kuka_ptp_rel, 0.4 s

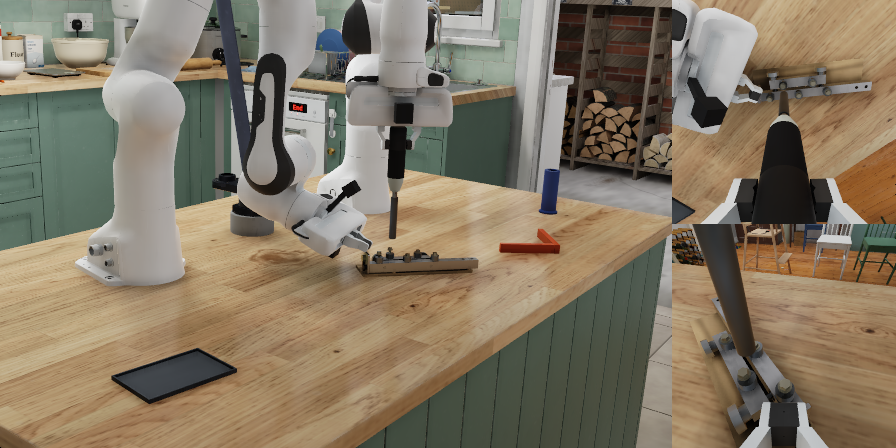R joints 65 23 -4 156 -134 69 1, 359 -65 818, 91 25 -33, 27 -96 -1, 0. L joints -43 15 93 130 -19 52 17, 400 -26 1022, 0 0 -100, 72 70 0, 34. Camera 1260 -1361 1295, -58 77 -27, 79 61 3

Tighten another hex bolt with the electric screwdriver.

L: PTP_REL {A1 -0.99, A2 2.06, A3 1.27, A4 1.14, A5 -2.78, A6 -0.15, A7 -5.43}
L: GRIP(0.4)
